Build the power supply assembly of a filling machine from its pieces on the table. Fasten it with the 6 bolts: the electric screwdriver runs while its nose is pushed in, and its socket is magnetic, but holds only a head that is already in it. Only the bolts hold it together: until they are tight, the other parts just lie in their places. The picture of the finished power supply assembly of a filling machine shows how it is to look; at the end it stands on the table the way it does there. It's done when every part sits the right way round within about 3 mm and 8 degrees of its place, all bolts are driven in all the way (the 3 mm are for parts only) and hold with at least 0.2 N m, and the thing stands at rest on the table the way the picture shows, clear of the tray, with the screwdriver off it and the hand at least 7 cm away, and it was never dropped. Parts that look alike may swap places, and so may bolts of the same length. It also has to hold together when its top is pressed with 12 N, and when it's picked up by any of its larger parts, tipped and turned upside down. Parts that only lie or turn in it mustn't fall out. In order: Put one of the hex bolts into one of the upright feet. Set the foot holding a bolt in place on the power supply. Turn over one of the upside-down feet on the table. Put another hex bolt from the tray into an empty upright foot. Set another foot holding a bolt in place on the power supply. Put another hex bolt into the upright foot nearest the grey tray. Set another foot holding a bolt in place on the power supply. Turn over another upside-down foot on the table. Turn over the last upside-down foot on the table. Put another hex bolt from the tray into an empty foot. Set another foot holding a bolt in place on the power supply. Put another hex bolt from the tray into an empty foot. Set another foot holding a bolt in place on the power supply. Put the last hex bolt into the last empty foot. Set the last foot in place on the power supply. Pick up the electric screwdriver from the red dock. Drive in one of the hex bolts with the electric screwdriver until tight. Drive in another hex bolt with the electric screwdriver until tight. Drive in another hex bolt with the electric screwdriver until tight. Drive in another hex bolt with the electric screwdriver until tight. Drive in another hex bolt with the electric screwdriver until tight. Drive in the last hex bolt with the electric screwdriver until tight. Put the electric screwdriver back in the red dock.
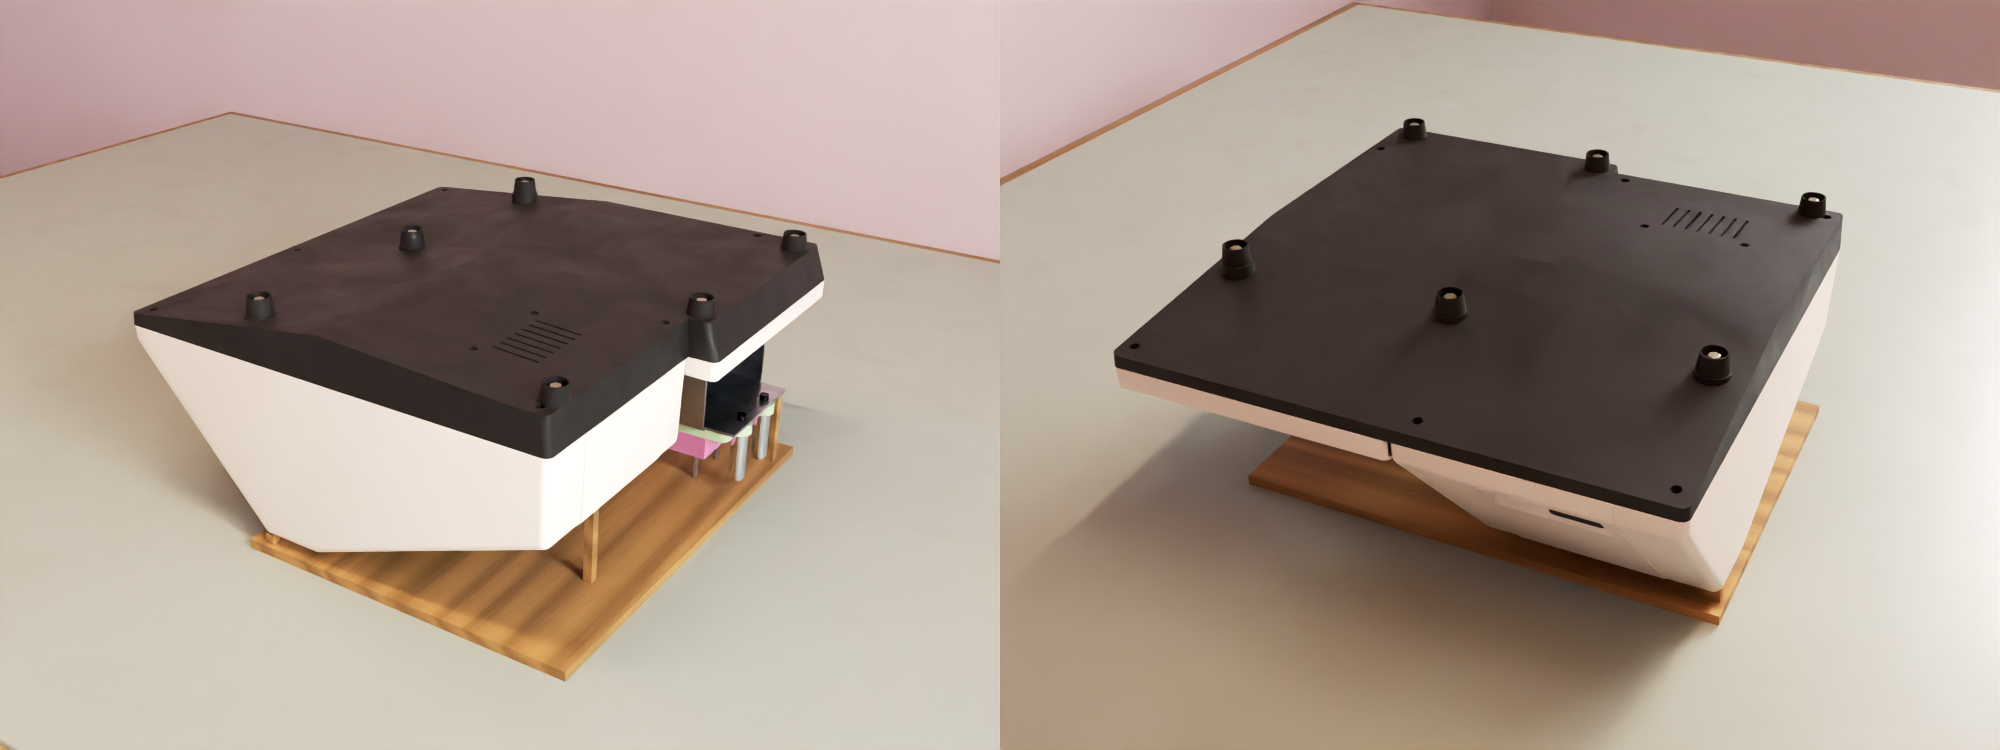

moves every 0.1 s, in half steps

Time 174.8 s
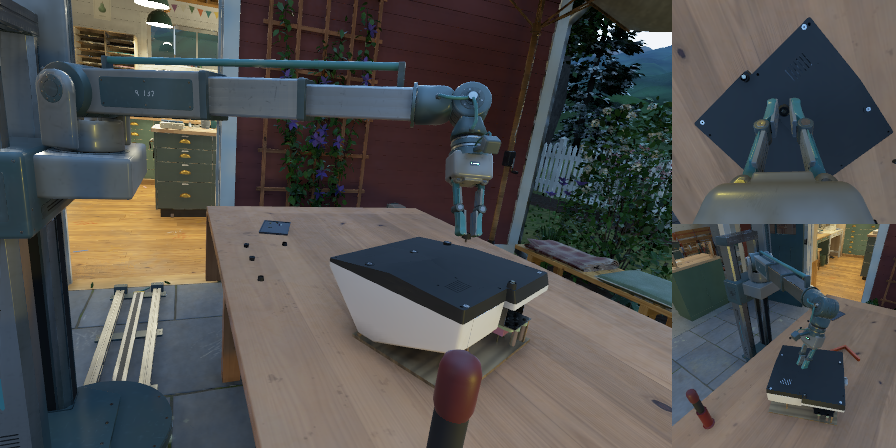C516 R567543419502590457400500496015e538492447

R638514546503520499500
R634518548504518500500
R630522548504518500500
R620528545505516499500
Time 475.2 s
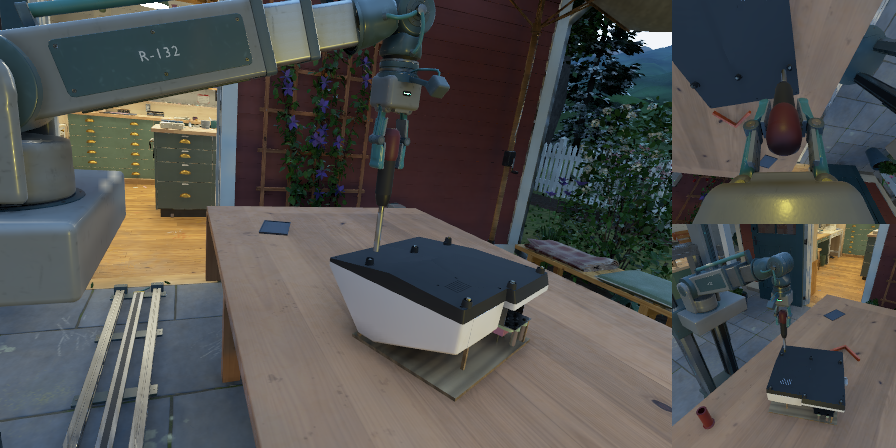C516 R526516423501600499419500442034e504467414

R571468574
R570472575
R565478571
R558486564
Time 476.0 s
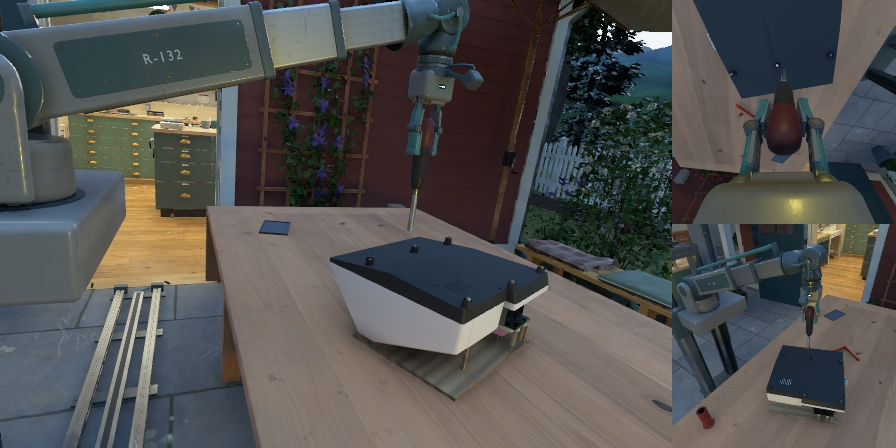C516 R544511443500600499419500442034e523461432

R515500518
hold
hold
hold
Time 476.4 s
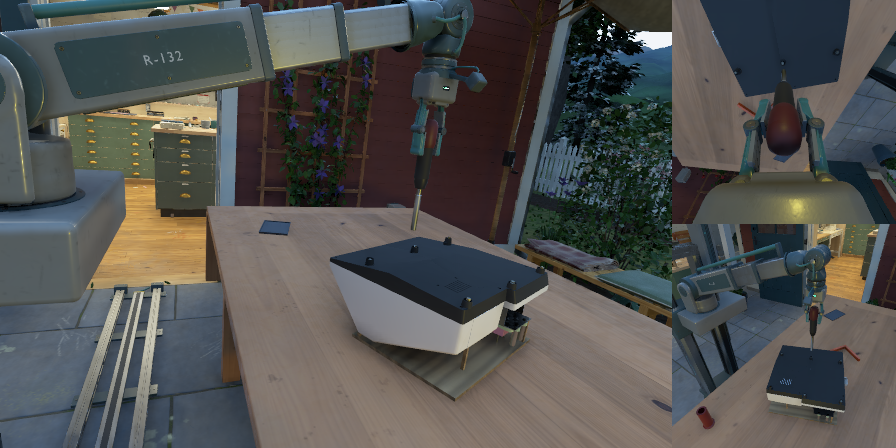C516 R546512445500600500418500442034e525461434

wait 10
R504502500
R511510497500500504500
R518518497499500506500
R525522496497500510500
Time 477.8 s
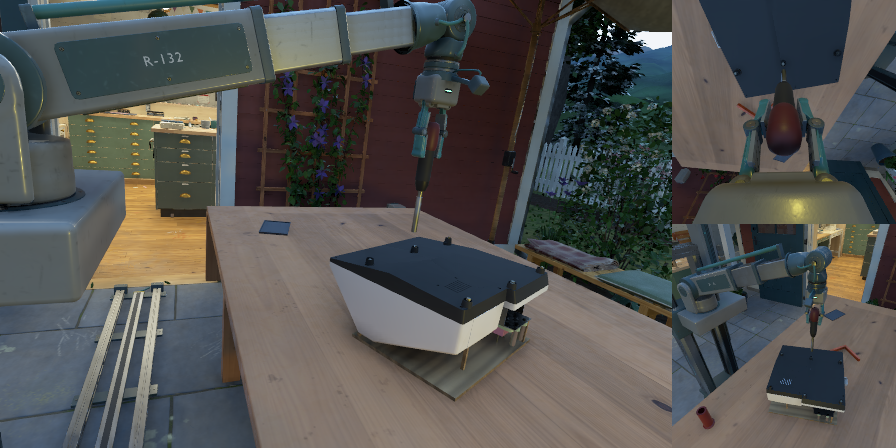C516 R548513445498600500419499442034e527463434

R527524497496500511500
R526522499496500511500
R523520500496500511500
R517516498497500510500
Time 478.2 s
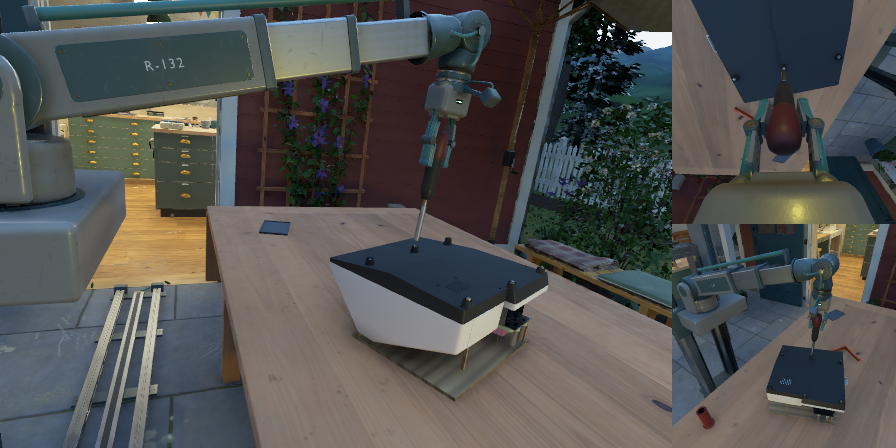C516 R552517445492600497419492442034e535466435

R512512500
R507508500
hold
hold
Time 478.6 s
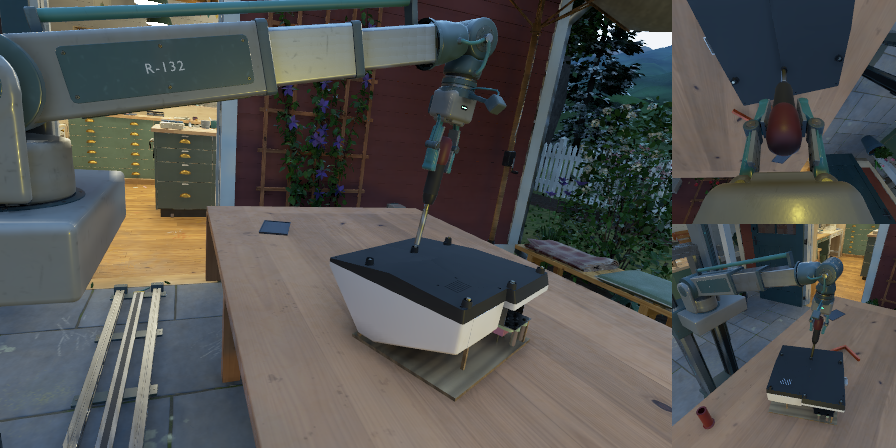C516 R553519444490599497419490442034e538468436

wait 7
R498498499
R495498497
hold
hold
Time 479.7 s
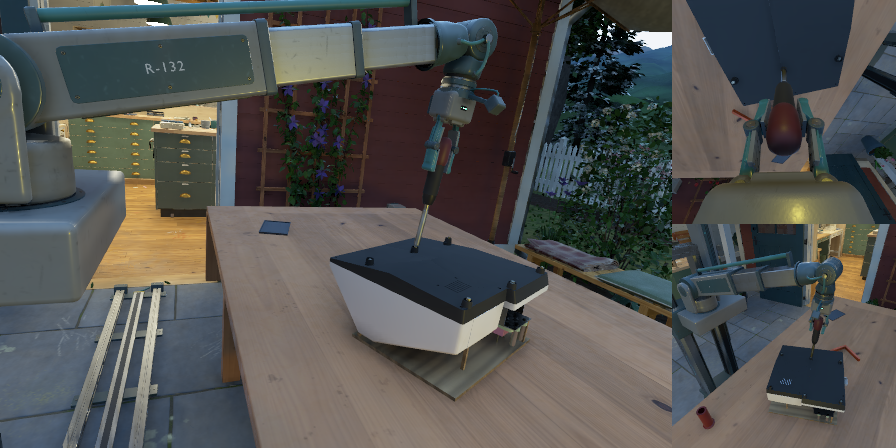C516 R553519444490599497419490442034e537468436

hold
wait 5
R500500500
R500502500
R498506499
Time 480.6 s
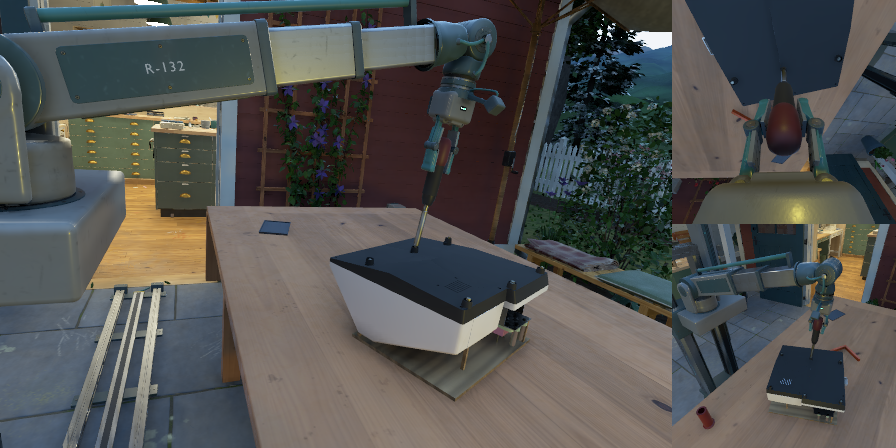C516 R553519444490599497419490442034e537468435

R498508499
R498510499
hold
R500506500
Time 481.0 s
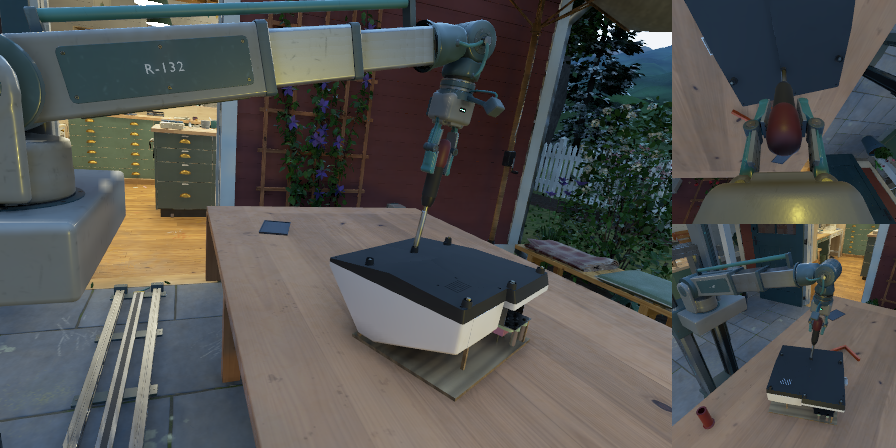C516 R553520444490599497419490442034e537469435

hold
hold
R500506500
hold
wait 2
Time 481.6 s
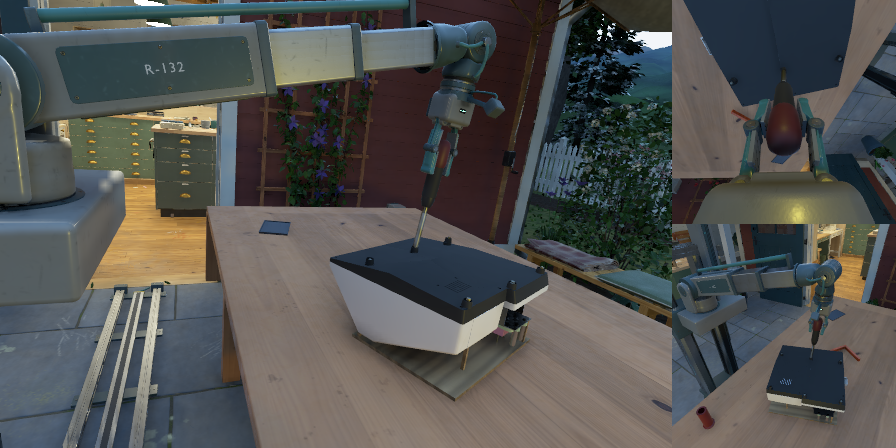C516 R553520444490599497419490442034e537469435

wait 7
R497504498501500498500
R490502497501500494500
R484502495502500489500
R477502496503500488500
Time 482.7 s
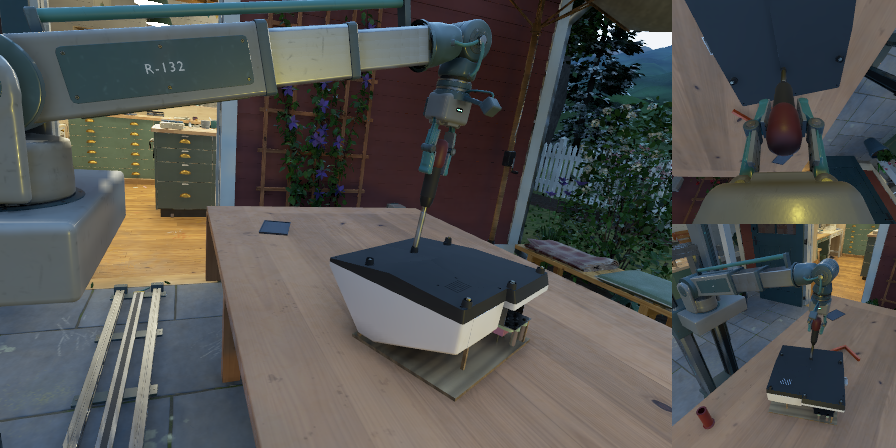C516 R551520444493600498419493442034e535469435

R477502496504500486500
R480504495503500488500
R484504495
R491504499500500496500
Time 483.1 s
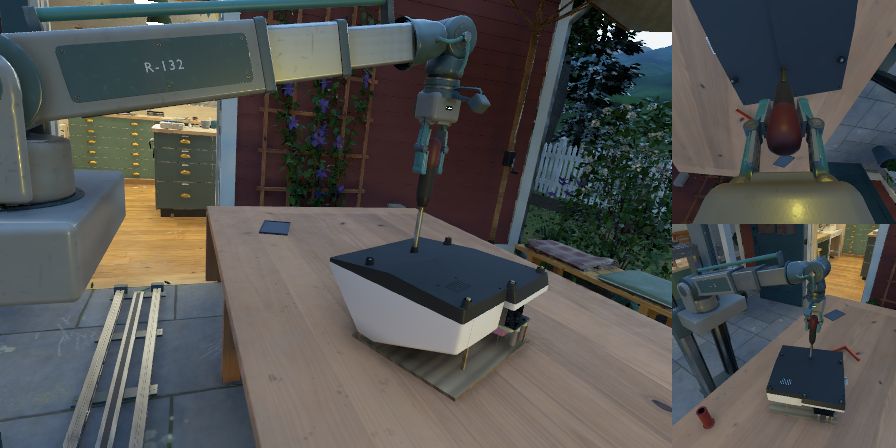C516 R548520443499600499418499442034e528469433

hold
hold
hold
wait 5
R500506500
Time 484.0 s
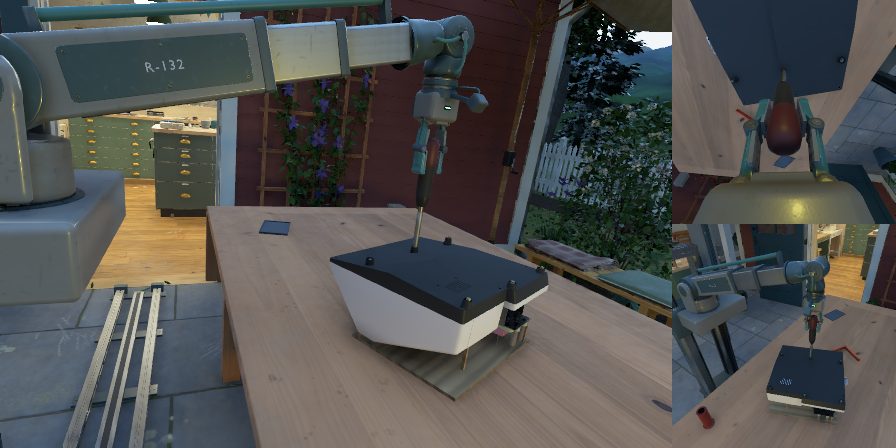C516 R548520443500600499418500442034e526469433

hold
hold
R501506498
hold
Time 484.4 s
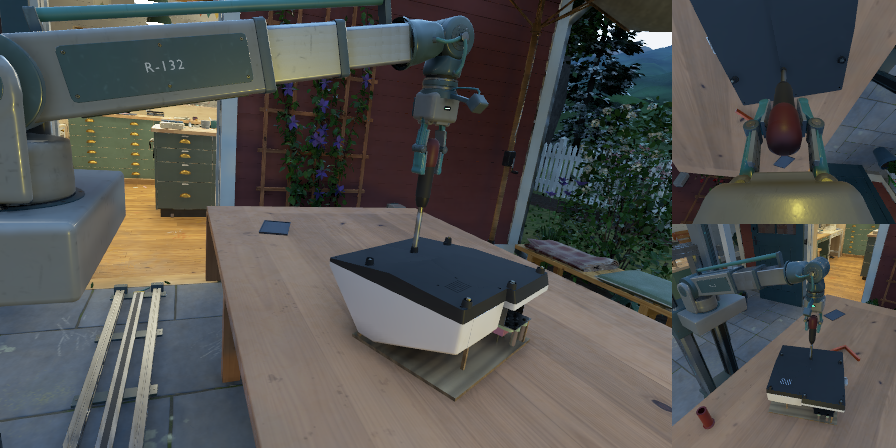C516 R548520443500600499418500442034e526469433

R500508500
hold
R500506500
R500506500
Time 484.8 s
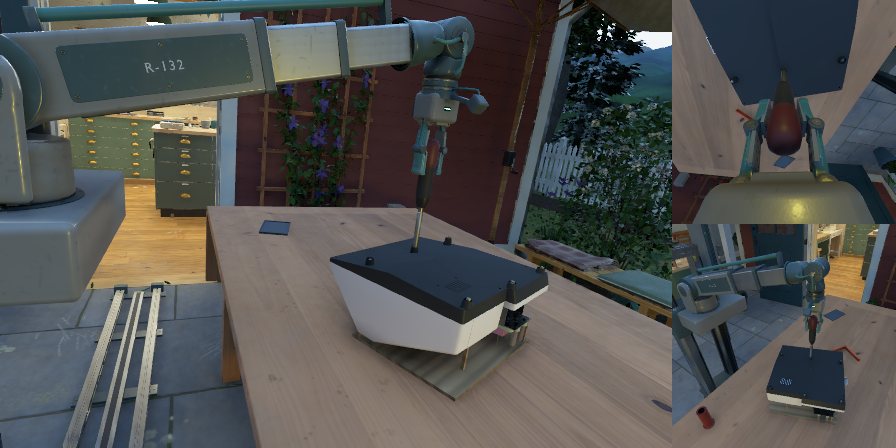C516 R548520443500600499418500442034e527469433

hold
hold
R500508500
hold
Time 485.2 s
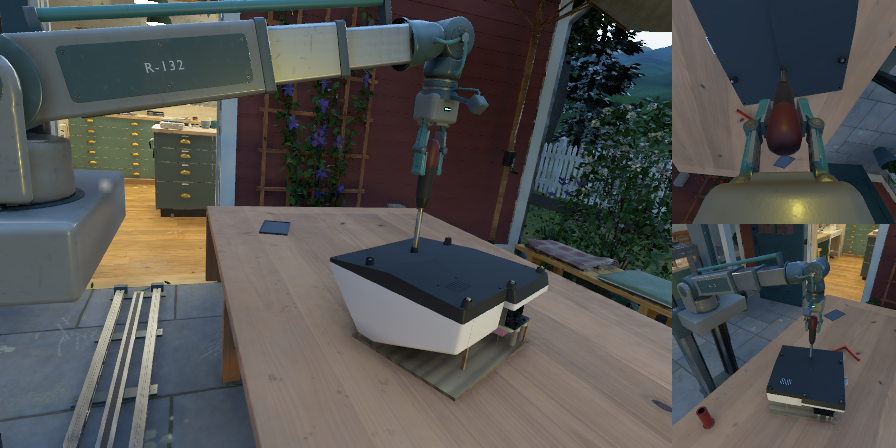C516 R548521443500600499418500442034e527469433

hold
hold
hold
hold
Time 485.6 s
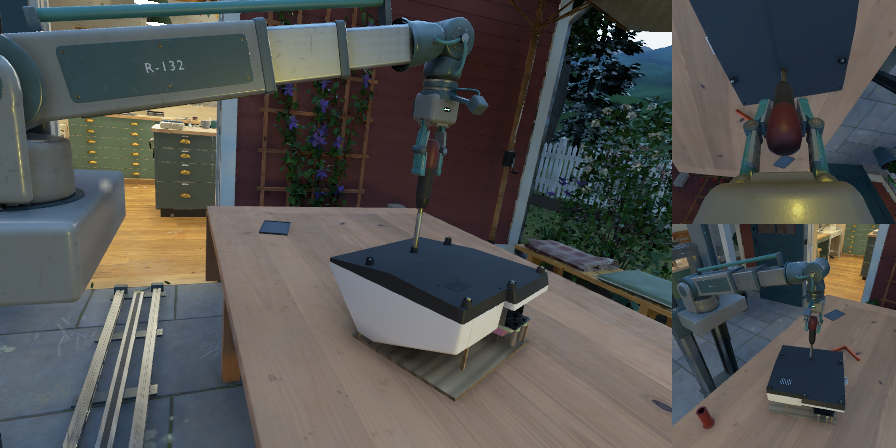C516 R548521443500600499418500442034e527469433

hold
R500508500
hold
hold
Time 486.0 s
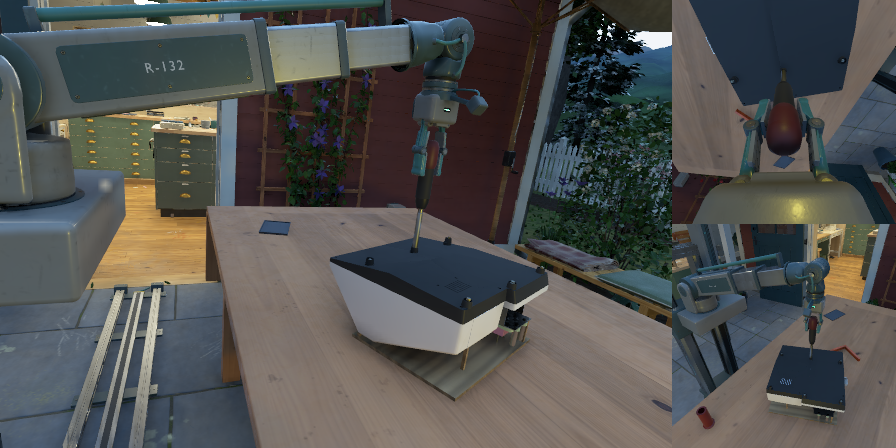C516 R548521443500600499418500442034e526470433

hold
hold
hold
hold
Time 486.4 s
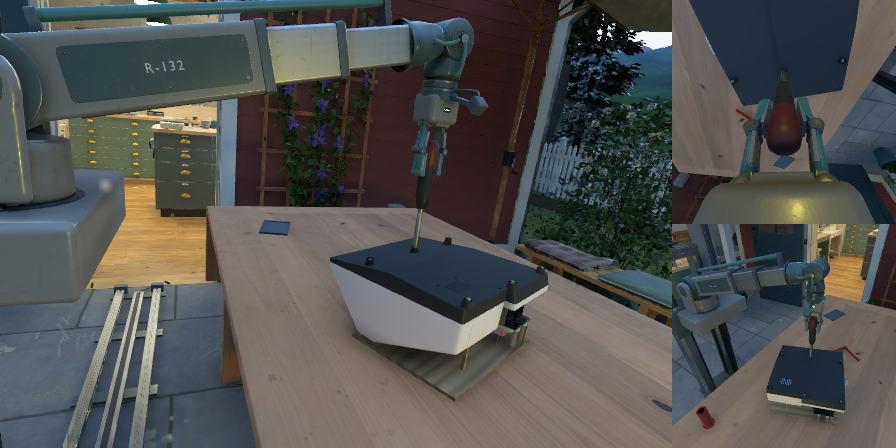C516 R548521443500600499418500442034e526470433

R500508500
hold
hold
hold
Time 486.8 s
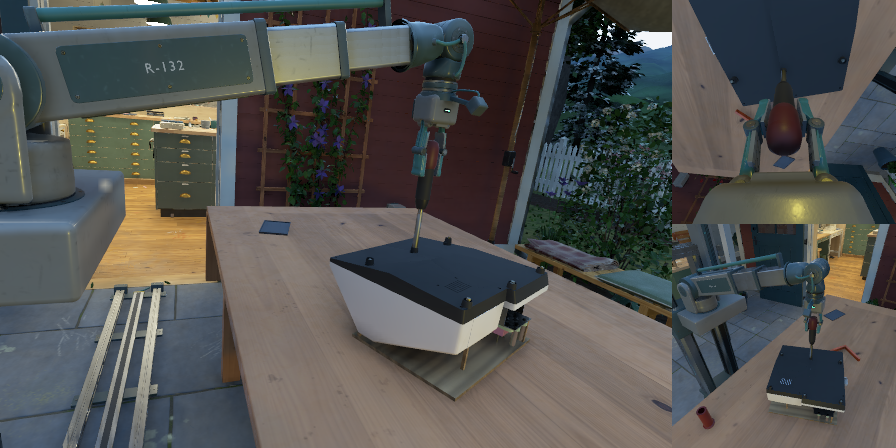C516 R548521443500600499418500442034e526470433

hold
hold
R500508500
hold
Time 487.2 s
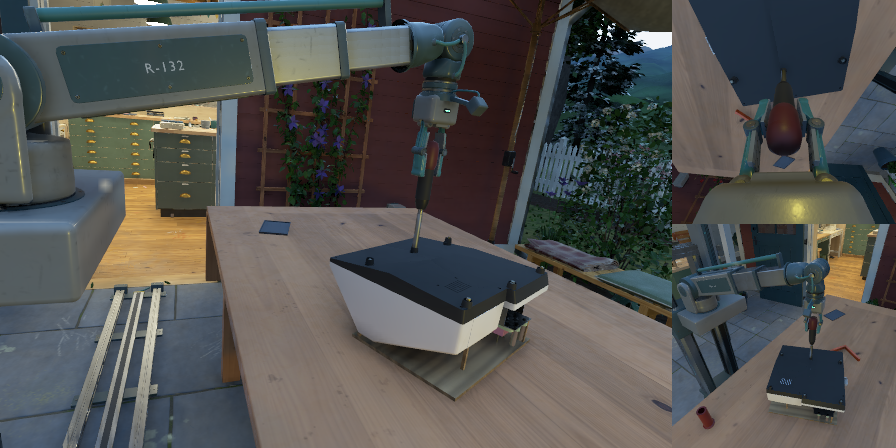C516 R548521443500600499418500442034e526470433

hold
hold
hold
hold
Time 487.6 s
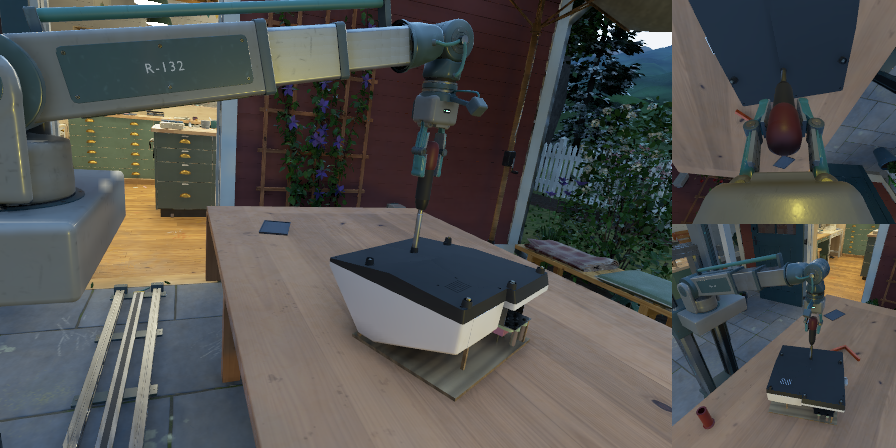C516 R548521443500600499418500442034e526470433

R500508500
hold
hold
hold
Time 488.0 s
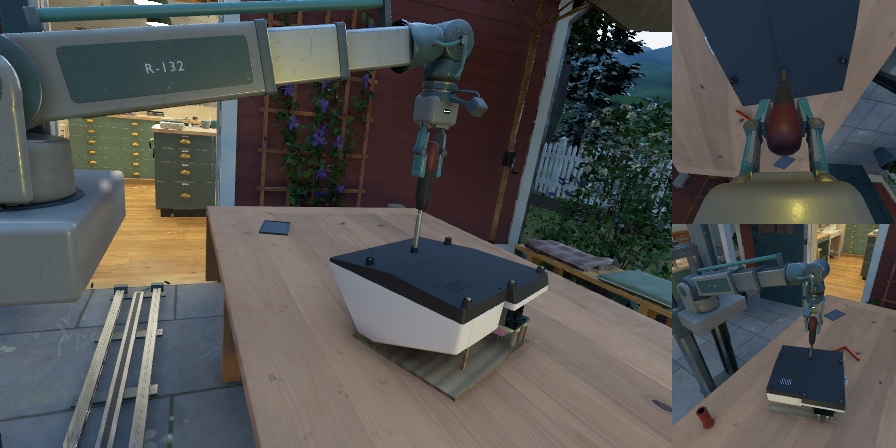C516 R548522443500600499418500442034e526470433

hold
R500508500
hold
hold
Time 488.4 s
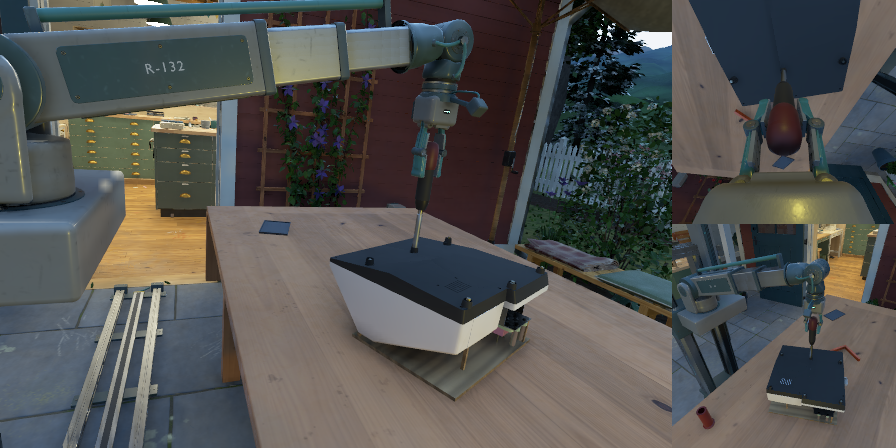C516 R548522443500600499419500442034e526470433

hold
hold
R500508500
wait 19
R500504500
R500494500
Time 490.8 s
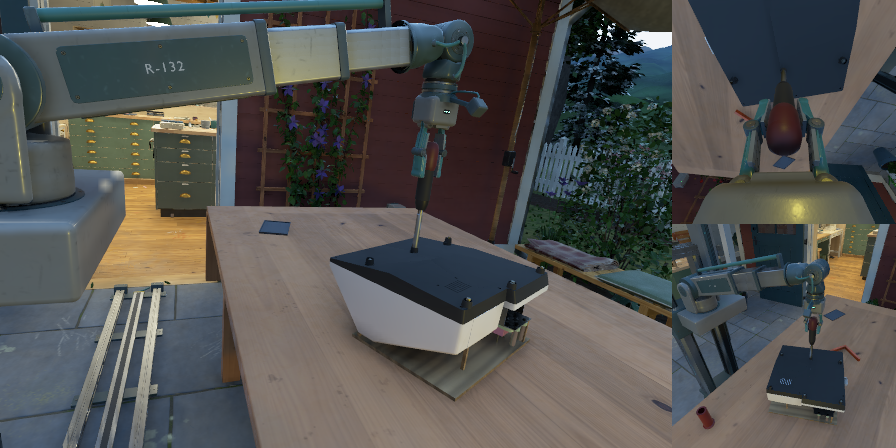C516 R548522443500600499419500442034e526470433

R504482505
R513470517
R532464537
R554460559503500499500
